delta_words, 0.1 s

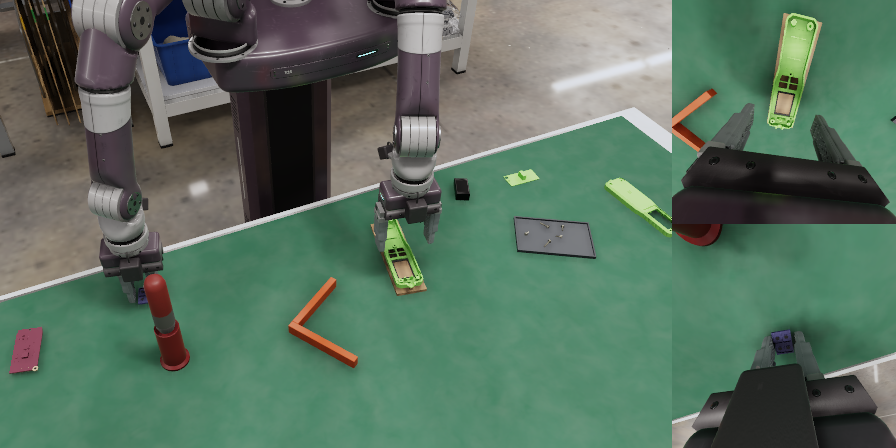R -333 906 762, 0 100 1, -98 0 -18, 31. L 130 835 831, 0 100 0, 97 0 23, 80. Base. Camera 1682, 1 69 72, 100 -1 0

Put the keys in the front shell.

R tipaway 0 close 9 L right 0 tipaway 0 B500500500
